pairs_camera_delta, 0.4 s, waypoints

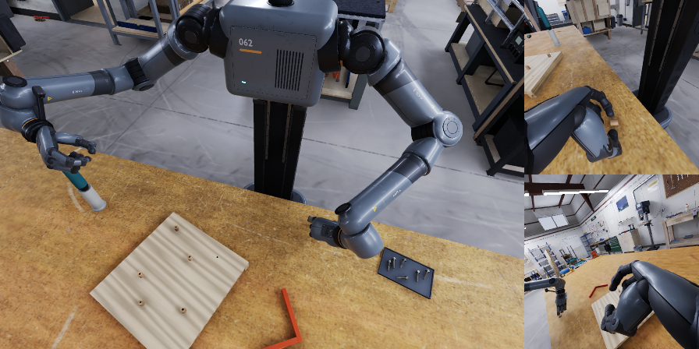R -427 -43 654, 87 27 42, 15 67 -73, 13, tips 18 26 108, 26 67 109, 6 43 74, -13 40 66. L 205 176 844, 26 28 92, 92 21 -32, 12, tips 18 -26 108, 26 -66 109, 6 -44 75, -13 -41 66. Base. Camera 1542, 2 -65 -76

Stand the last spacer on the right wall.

R: position x=-38 y=-22 z=+0 rotation rx=+1.0 ry=+24.4 rz=+4.8 thumb thumb_x=+0 thumb_y=+1 thumb_z=+0 index index_x=+0 index_y=+0 index_z=+0 middle middle_x=+0 middle_y=+0 middle_z=+0 ring ring_x=+0 ring_y=+0 ring_z=-1 | L: position x=+1 y=+0 z=+0 rotation rx=-0.1 ry=-0.1 rz=-0.1 grip=+1 thumb thumb_x=-1 thumb_y=+1 thumb_z=-1 index index_x=+0 index_y=+0 index_z=+0 middle middle_x=+0 middle_y=+0 middle_z=+0 ring ring_x=+0 ring_y=+0 ring_z=+0
